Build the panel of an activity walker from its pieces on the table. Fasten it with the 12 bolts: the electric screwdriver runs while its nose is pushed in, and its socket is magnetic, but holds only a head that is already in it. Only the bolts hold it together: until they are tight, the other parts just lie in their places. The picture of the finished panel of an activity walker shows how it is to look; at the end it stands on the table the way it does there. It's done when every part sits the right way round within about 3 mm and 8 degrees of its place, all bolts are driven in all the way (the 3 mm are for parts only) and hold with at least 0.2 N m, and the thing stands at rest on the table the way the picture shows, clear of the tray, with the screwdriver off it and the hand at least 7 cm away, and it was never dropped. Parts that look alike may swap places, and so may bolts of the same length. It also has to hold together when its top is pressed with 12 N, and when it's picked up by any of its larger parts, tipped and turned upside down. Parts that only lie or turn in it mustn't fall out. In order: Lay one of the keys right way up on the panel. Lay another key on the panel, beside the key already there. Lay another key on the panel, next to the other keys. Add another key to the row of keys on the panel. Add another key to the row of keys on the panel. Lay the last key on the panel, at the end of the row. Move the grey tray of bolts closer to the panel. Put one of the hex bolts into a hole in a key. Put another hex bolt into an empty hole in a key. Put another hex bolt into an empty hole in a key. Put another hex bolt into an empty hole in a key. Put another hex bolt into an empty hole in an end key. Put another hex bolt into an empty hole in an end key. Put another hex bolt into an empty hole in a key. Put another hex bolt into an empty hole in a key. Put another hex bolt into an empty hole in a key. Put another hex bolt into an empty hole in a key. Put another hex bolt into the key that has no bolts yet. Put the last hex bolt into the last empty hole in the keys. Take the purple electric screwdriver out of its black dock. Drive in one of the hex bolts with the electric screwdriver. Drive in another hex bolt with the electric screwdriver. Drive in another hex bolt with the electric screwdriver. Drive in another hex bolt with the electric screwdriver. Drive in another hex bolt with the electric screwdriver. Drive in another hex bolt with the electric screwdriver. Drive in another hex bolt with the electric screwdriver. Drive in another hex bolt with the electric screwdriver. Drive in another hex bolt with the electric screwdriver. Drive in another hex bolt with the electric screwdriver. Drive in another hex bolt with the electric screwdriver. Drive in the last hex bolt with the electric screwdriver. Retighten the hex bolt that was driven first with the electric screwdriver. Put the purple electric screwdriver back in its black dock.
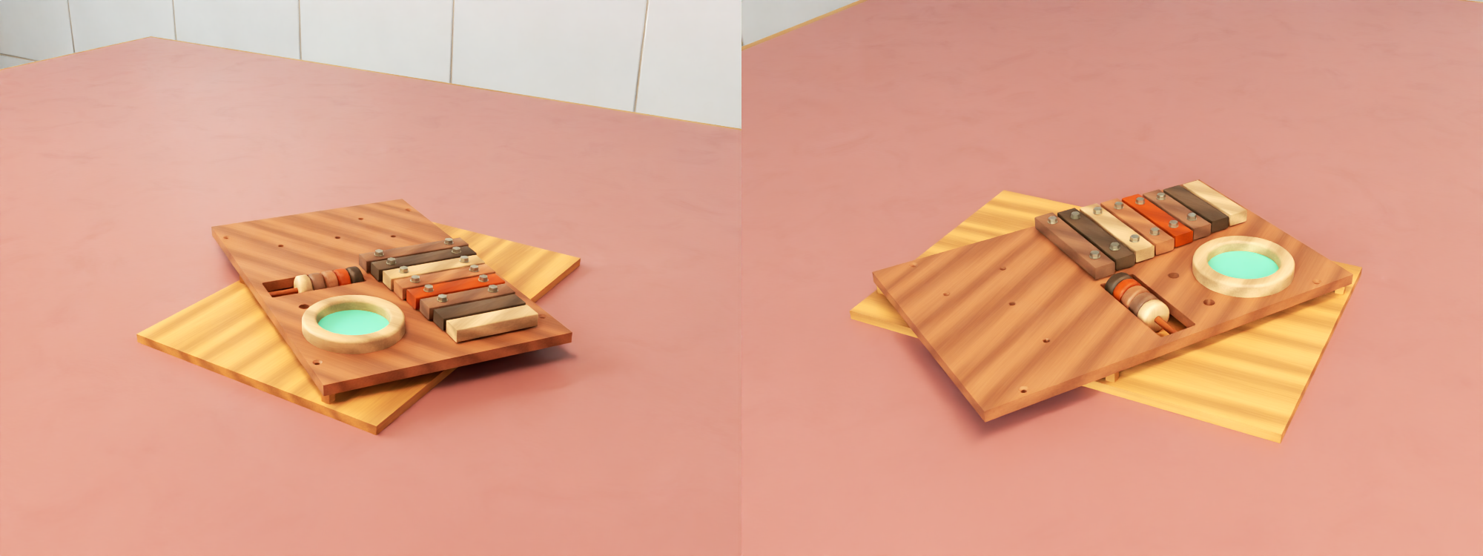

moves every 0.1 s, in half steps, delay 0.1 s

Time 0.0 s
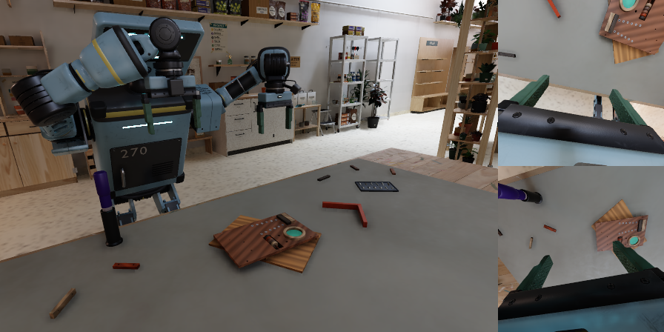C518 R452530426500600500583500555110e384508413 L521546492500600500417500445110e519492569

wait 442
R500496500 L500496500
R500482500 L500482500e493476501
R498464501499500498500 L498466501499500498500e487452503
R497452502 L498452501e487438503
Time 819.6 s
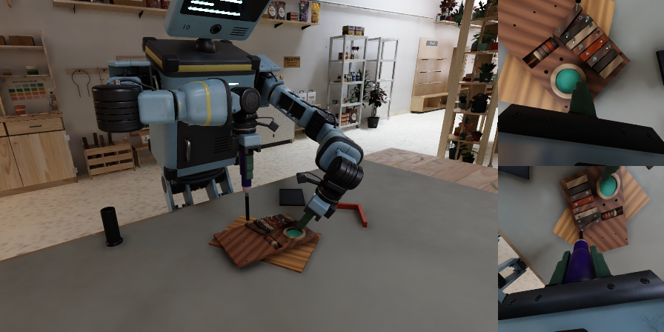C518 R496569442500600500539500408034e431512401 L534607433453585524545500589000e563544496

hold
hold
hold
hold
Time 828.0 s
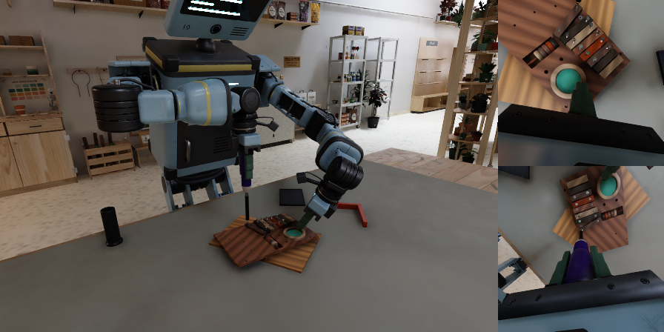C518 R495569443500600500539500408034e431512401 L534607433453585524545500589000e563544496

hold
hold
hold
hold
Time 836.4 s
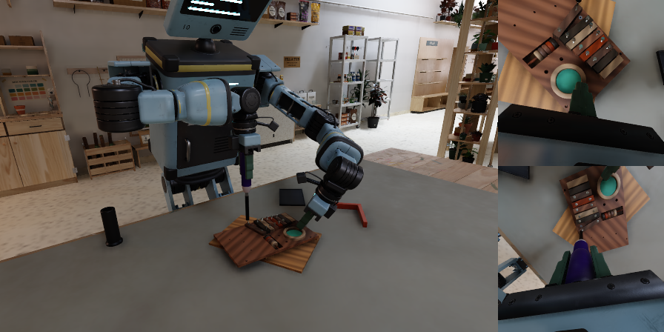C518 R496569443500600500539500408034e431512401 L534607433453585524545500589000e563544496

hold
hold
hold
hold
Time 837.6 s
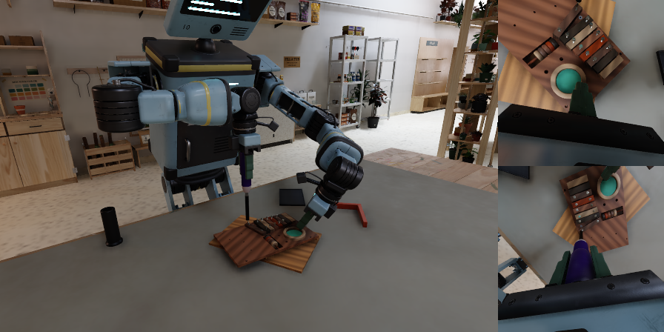C518 R496569443500600500539500408034e431512401 L534607433453585524545500589000e563544496

hold
hold
hold
hold
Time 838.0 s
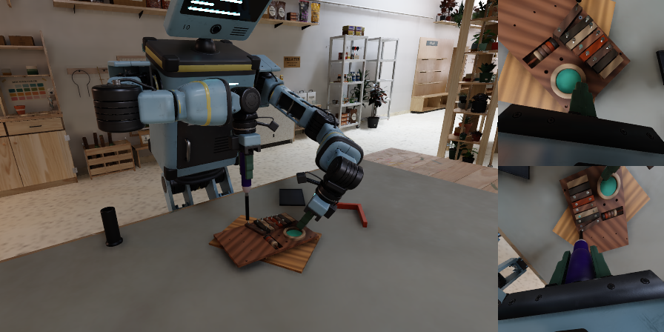C518 R496569443500600500539500408034e431512401 L534607433453585524545500589000e563544496

hold
hold
hold
hold
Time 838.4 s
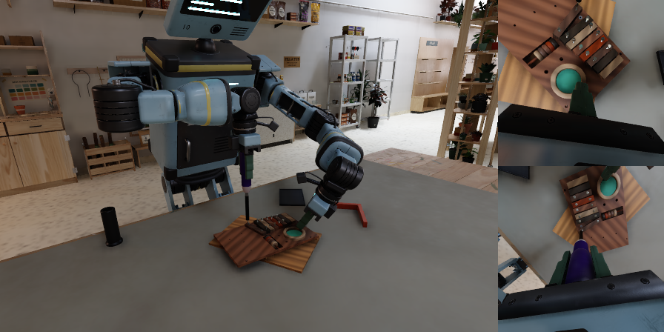C518 R496569443500600500539500408034e431512401 L534607433453585524545500589000e563544496

hold
hold
hold
hold
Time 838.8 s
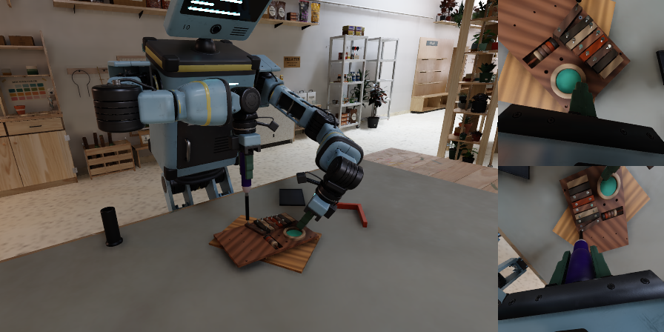C518 R496569443500600500539500408034e431512401 L534607433453585524545500589000e563544496

hold
hold
hold
hold
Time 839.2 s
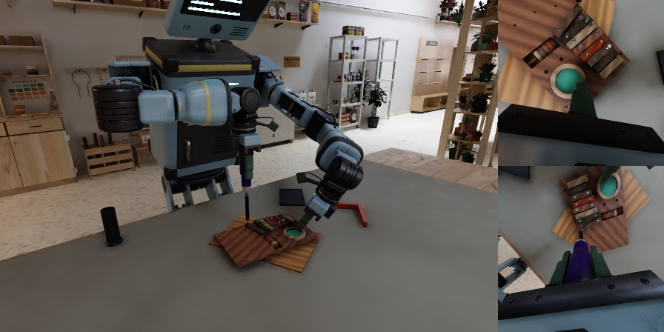C518 R496569443500600500539500408034e431512401 L534607433453585524545500589000e563544496

hold
hold
hold
hold
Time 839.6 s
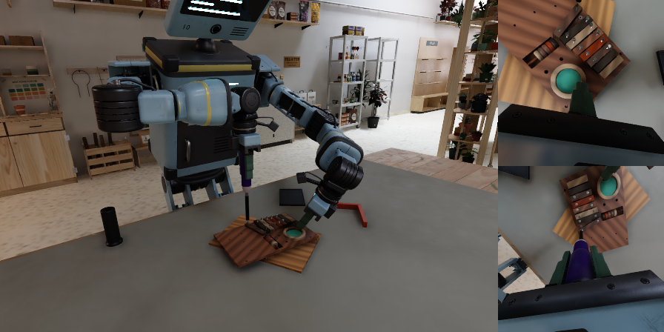C518 R496569443500600500539500408034e431512401 L534607433453585524545500589000e563544496

hold
hold
hold
hold
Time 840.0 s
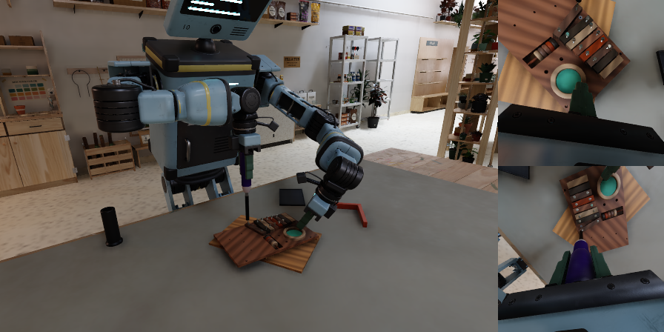C518 R496569443500600500539500408034e431512401 L534607433453585524545500589000e563544496

hold
hold
hold
hold
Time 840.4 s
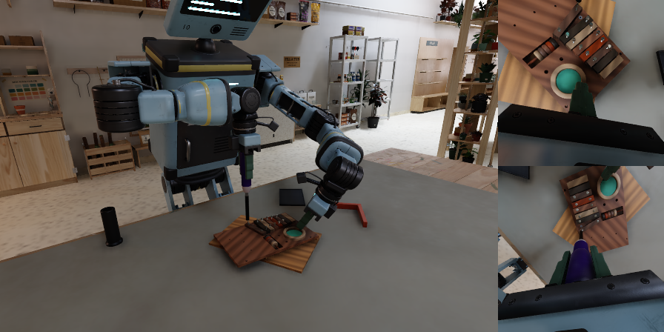C518 R496569443500600500539500408034e431512401 L534607433453585524545500589000e563544496

hold
hold
hold
hold
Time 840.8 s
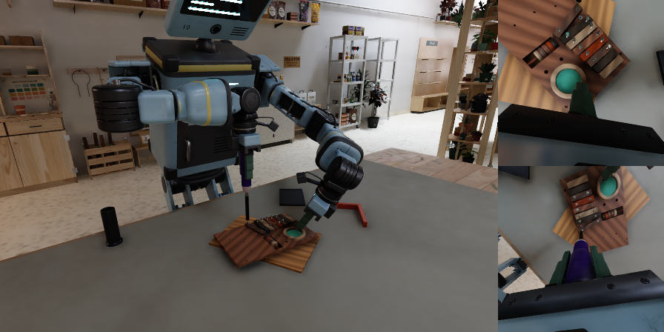C518 R496569443500600500539500408034e431512401 L534607433453585524545500589000e563544496

hold
hold
hold
hold
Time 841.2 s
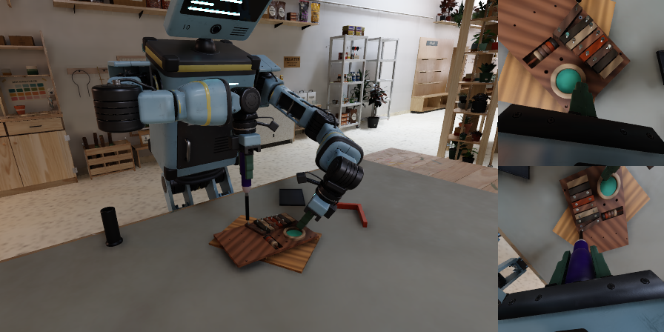C518 R496569443500600500539500408034e431512401 L534607433453585524545500589000e563544496

hold
hold
hold
hold
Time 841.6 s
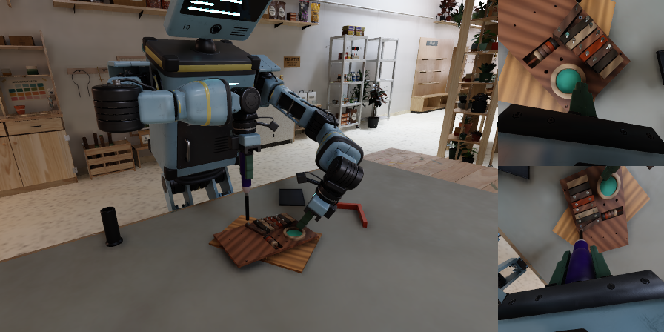C518 R496569443500600500539500408034e431512401 L534607433453585524545500589000e563544496

hold
hold
hold
hold
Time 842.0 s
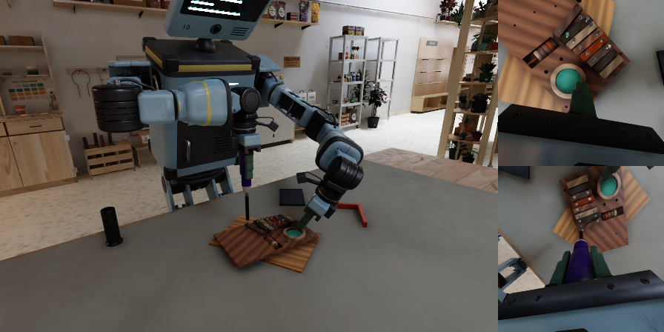C518 R496569443500600500539500408034e431512401 L534607433453585524545500589000e563544496

hold
hold
hold
hold
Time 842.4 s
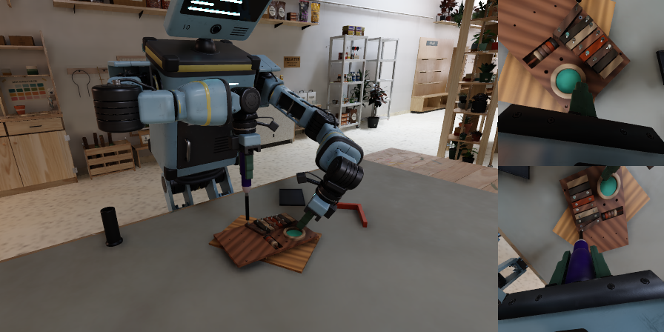C518 R496569443500600500539500408034e431512401 L534607433453585524545500589000e563544496

hold
hold
hold
hold
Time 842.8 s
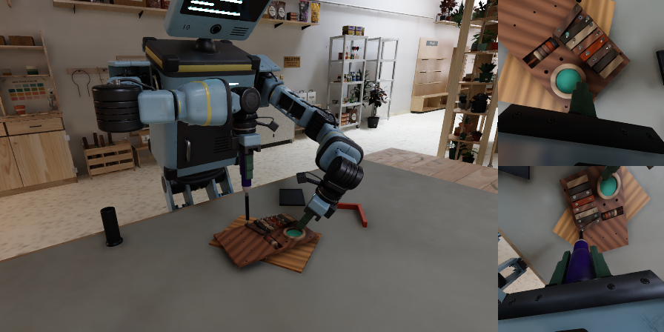C518 R496569443500600500539500408034e431512401 L534607433453585524545500589000e563544496

hold
hold
hold
hold
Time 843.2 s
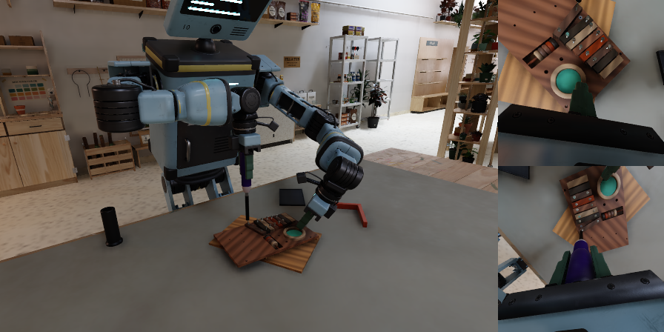C518 R496569443500600500539500408034e431512401 L534607433453585524545500589000e563544496

hold
hold
hold
hold
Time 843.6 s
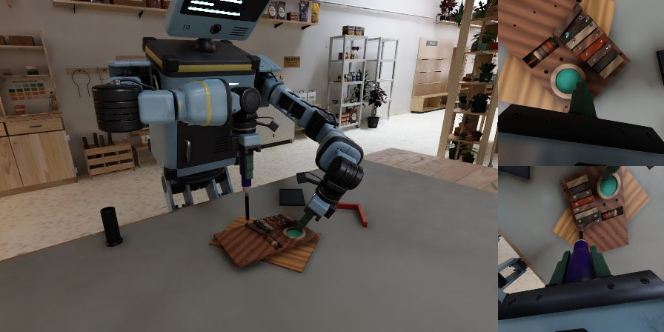C518 R496569443500600500539500408034e431512401 L534607433453585524545500589000e563544496

hold
hold
hold
hold
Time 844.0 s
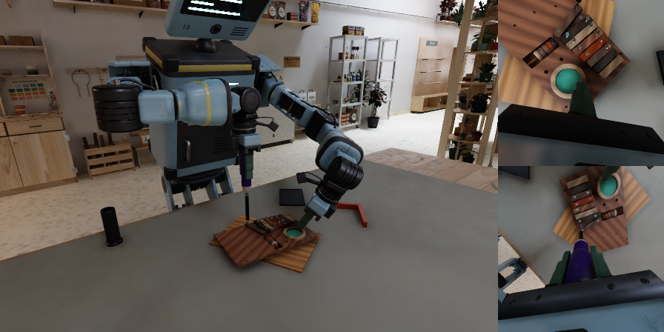C518 R496569443500600500539500408034e431512401 L534607433453585524545500589000e563544496

hold
hold
hold
hold
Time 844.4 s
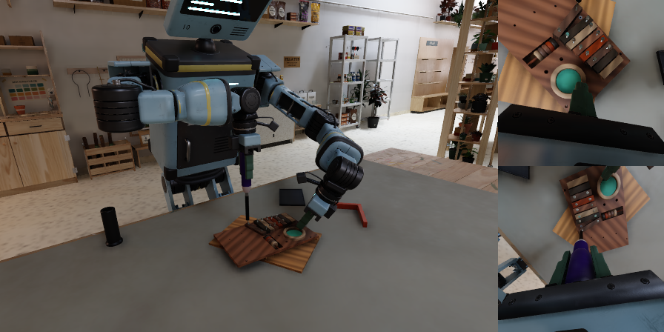C518 R496569443500600500539500408034e431512401 L534607433453585524545500589000e563544496

hold
hold
hold
hold
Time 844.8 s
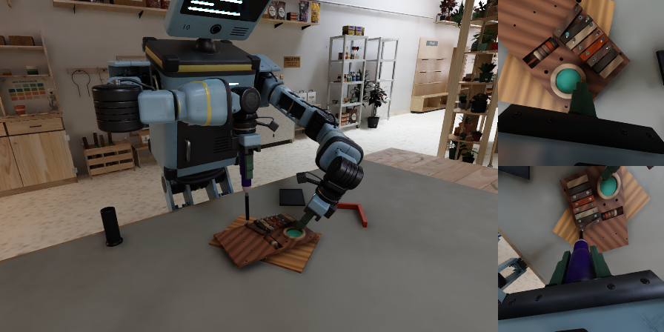C518 R496569443500600500539500408034e431512401 L534607433453585524545500589000e563544496

hold
hold
hold
hold
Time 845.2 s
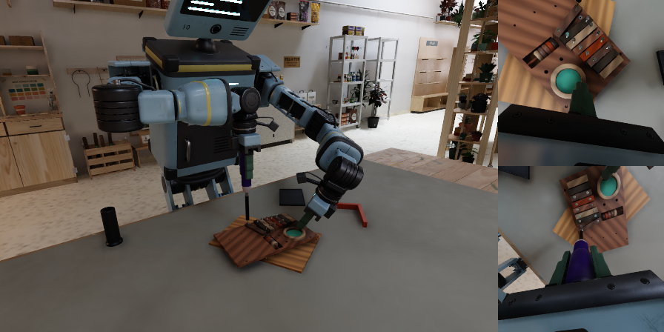C518 R496569443500600500539500408034e431512401 L534607433453585524545500589000e563544496

hold
hold
hold
hold
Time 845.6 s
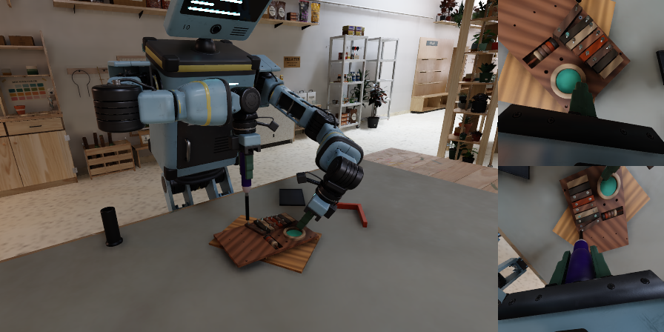C518 R496569443500600500539500408034e431512401 L534607433453585524545500589000e563544496

hold
hold
hold
hold
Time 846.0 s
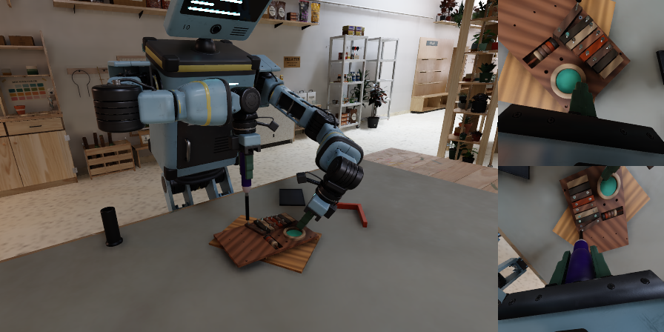C518 R496569443500600500539500408034e431512401 L534607433453585524545500589000e563544496

hold
hold
hold
hold
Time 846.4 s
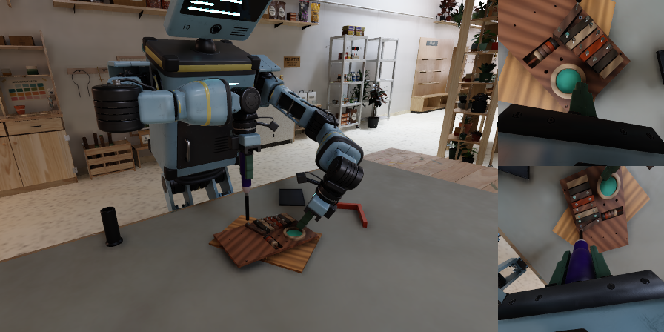C518 R496569443500600500539500408034e431512401 L534607433453585524545500589000e563544496

hold
hold
hold
hold
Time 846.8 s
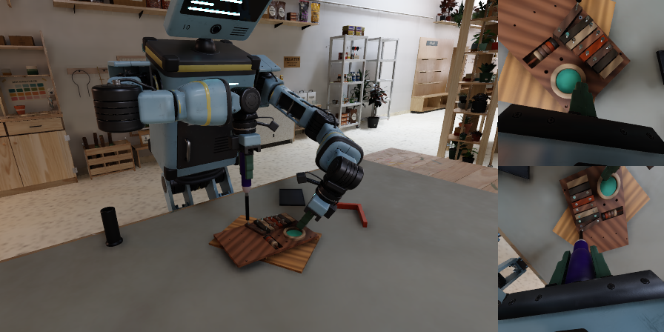C518 R496569443500600500539500408034e431512401 L534607433453585524545500589000e563544496

hold
hold
hold
hold
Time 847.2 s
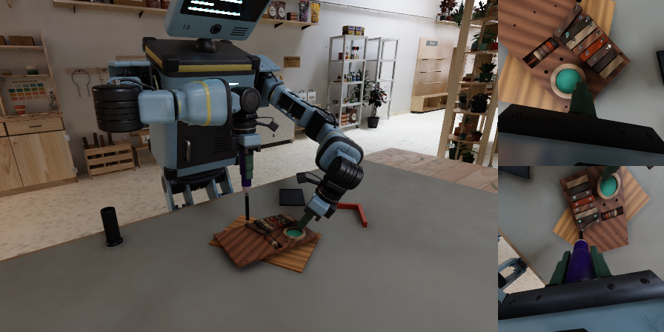C518 R496569443500600500539500408034e431512401 L534607433453585524545500589000e563544496

hold
hold
hold
hold
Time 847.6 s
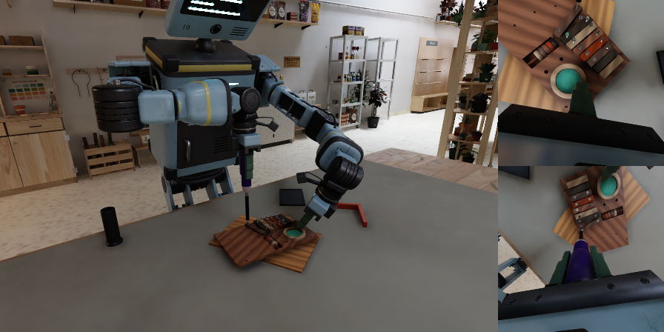C518 R496569443500600500539500408034e431512401 L534607433453585524545500589000e563544496

hold
hold
hold
hold
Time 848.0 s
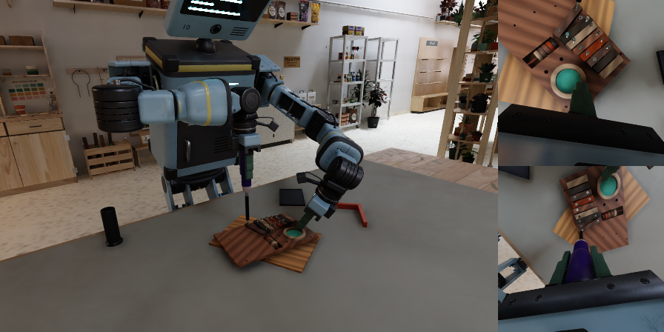C518 R496569443500600500539500408034e431512401 L534607433453585524545500589000e563544496

hold
hold
hold
hold
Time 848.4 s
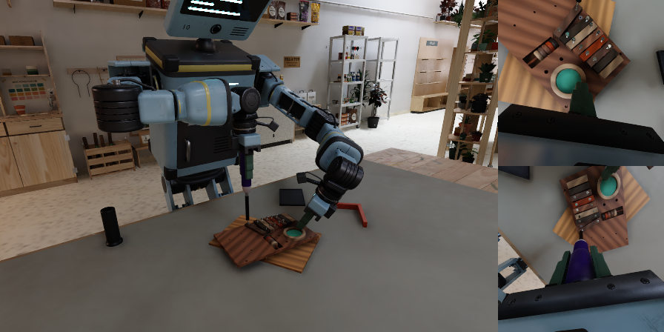C518 R496569443500600500539500408034e431512401 L534607433453585524545500589000e563544496

hold
hold
hold
hold
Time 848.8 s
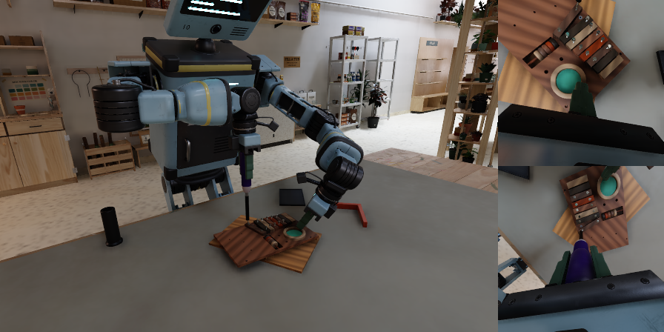C518 R496569443500600500539500408034e431512401 L534607433453585524545500589000e563544496

hold
hold
hold
hold
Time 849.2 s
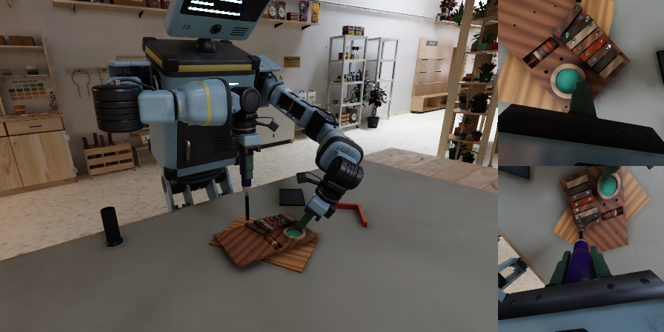C518 R496569443500600500539500408034e431512401 L534607433453585524545500589000e563544496

hold
hold
hold
hold
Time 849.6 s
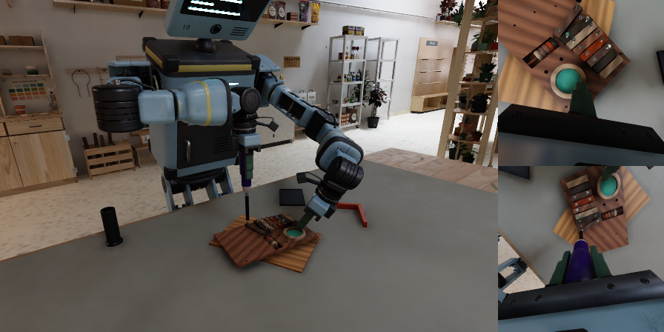C518 R496569443500600500539500408034e431512401 L534607433453585524545500589000e563544496

hold
hold
hold
hold
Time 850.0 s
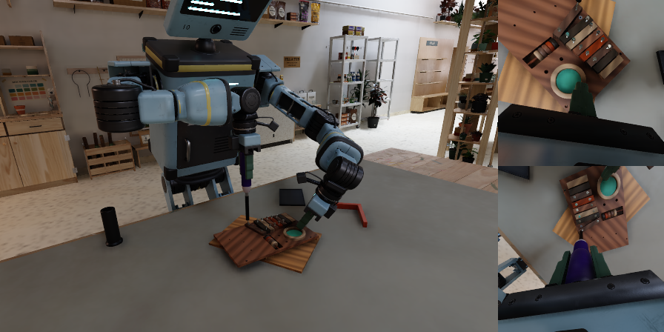C518 R496569443500600500539500408034e431512401 L534607433453585524545500589000e563544496

hold
hold
hold
hold
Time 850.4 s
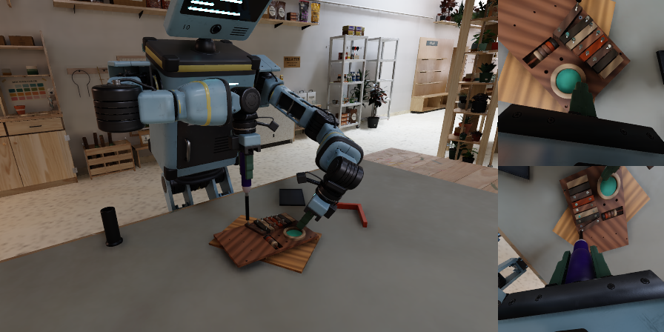C518 R496569443500600500539500408034e431512401 L534607433453585524545500589000e563544496

hold
hold
hold
hold
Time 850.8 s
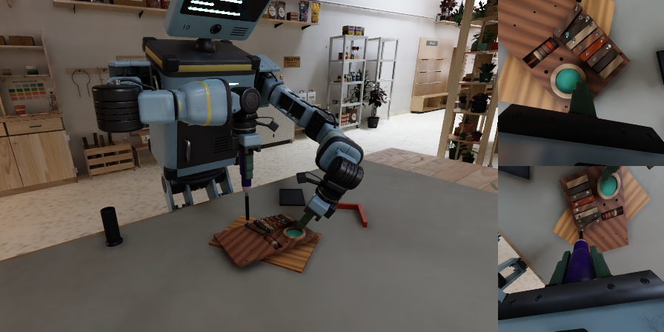C518 R496569443500600500539500408034e431512401 L534607433453585524545500589000e563544496

hold
hold
hold
hold
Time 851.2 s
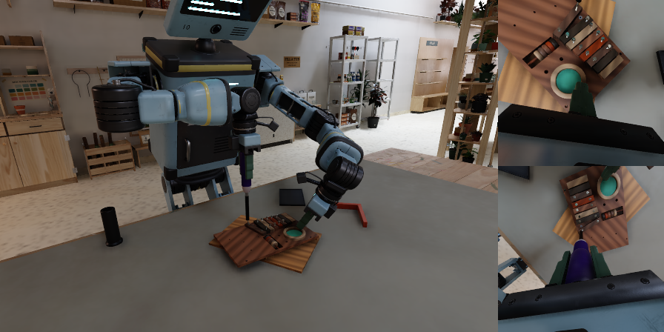C518 R496569443500600500539500408034e431512401 L534607433453585524545500589000e563544496

hold
hold
hold
hold
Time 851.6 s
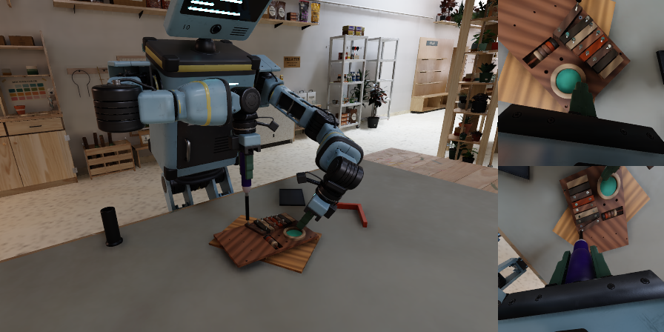C518 R496569443500600500539500408034e431512401 L534607433453585524545500589000e563544496

hold
hold
hold
hold
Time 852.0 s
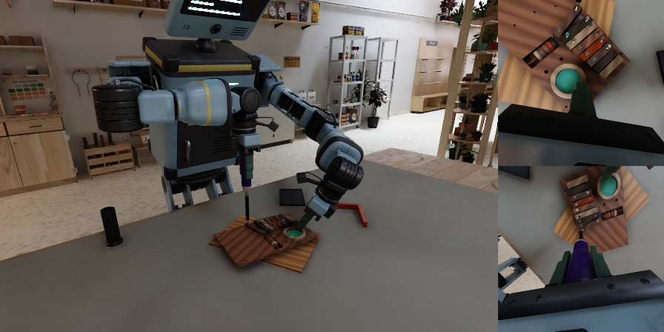C518 R496569443500600500539500408034e431512401 L534607433453585524545500589000e563544496

hold
hold
hold
hold
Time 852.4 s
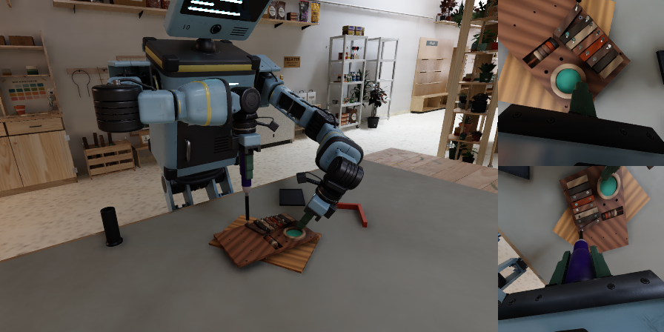C518 R496569443500600500539500408034e431512401 L534607433453585524545500589000e563544496

hold
hold
hold
hold
